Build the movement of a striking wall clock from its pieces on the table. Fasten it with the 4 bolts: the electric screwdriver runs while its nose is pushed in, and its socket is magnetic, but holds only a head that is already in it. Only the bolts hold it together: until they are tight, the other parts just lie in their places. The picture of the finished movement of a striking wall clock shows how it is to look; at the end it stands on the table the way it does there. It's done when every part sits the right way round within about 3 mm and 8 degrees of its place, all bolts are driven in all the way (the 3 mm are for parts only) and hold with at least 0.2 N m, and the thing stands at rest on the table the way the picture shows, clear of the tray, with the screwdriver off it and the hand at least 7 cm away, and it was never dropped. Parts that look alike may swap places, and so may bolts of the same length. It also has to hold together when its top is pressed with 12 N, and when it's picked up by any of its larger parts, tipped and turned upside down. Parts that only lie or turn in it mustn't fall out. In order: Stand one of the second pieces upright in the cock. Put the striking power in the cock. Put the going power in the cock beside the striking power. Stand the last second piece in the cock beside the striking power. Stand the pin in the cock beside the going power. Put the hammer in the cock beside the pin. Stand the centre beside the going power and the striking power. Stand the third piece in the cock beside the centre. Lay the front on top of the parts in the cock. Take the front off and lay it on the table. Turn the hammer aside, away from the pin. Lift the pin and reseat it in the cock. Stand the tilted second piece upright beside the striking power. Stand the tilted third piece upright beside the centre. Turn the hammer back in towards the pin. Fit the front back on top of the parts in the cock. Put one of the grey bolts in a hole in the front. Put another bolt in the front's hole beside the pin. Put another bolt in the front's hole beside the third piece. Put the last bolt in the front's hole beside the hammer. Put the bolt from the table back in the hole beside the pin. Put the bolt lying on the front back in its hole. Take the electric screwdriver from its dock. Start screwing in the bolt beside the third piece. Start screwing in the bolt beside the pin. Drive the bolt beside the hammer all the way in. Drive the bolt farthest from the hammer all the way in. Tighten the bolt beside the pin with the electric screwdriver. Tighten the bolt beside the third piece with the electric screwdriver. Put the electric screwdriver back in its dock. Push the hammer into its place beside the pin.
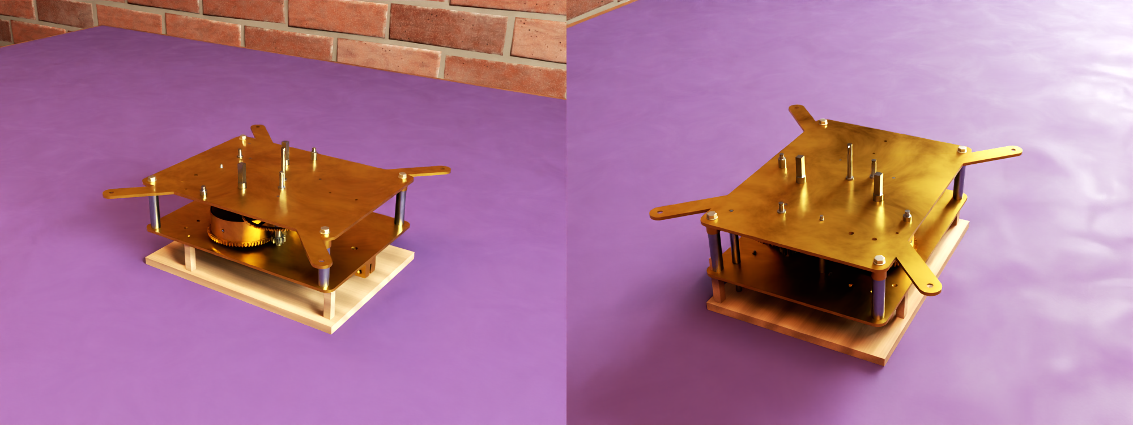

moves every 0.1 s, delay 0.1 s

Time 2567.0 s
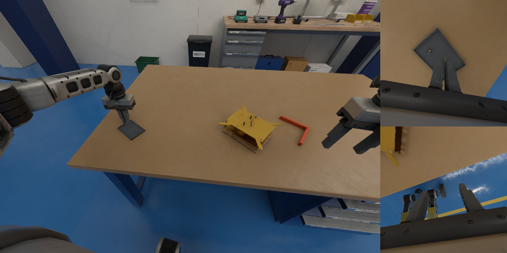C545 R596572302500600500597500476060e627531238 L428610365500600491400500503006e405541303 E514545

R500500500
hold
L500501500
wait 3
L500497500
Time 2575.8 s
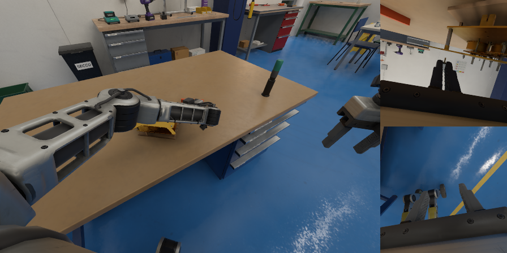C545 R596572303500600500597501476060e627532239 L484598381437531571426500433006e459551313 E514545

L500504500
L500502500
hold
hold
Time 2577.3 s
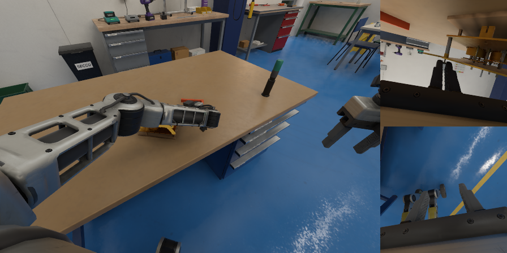C545 R596572303500600500597501476060e626532239 L484601382437531571426500433006e461553312 E514545

hold
hold
L499502501
L499503501
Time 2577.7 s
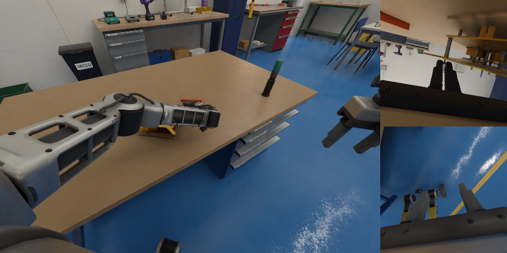C545 R596572303500600500597501476060e626532239 L484601382437531571426500433006e461553313 E514545

L499503501
L499503501
hold
L500502501
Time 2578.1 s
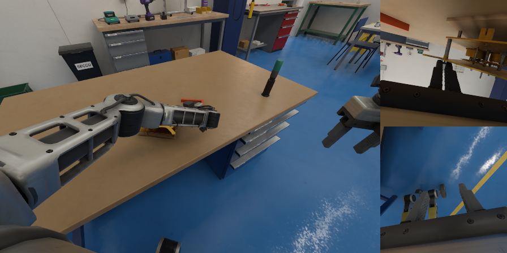C545 R596572303500600500597501476060e626532239 L483602382436531571426500433006e461554312 E514545

L500502502
L499502502
hold
L498501502
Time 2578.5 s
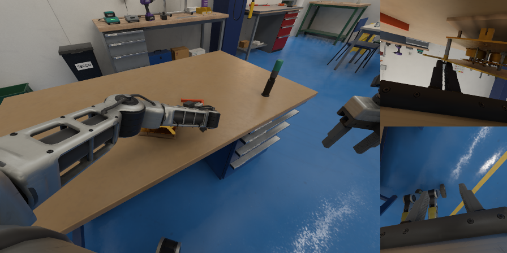C545 R596572303500600500597501476060e626532239 L484602382436531570426500433006e461554312 E514545

hold
L497502501
hold
hold
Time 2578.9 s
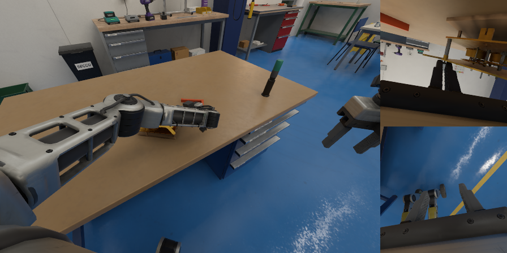C545 R596572303499600500597501476060e626532239 L483602382437531571426500433006e461554313 E514545

hold
hold
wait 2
L498502500
L499502500
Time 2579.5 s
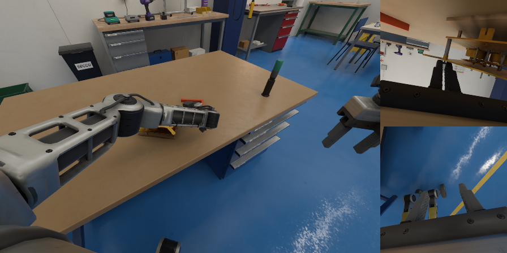C545 R596572303499600500597501476060e626532239 L483602382437531571425501433006e460554313 E514545

hold
L500502500
hold
L501502500
hold
L502503501
